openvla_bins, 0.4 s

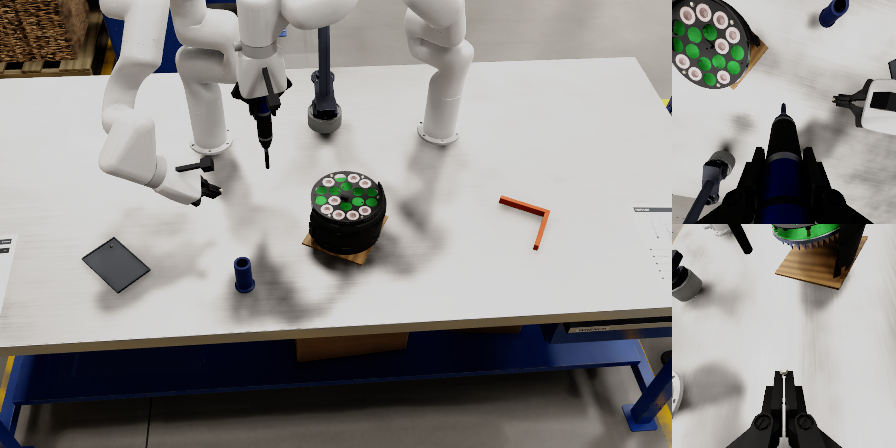R -304 -80 1660, 66 24 71, 13 90 -42, 2. L -161 -261 1525, -2 66 75, -94 24 -24, 34. Camera 1337, 2 -66 -75

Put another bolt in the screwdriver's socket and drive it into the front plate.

187 107 136 95 148 76 0 128 128 128 128 128 128 0
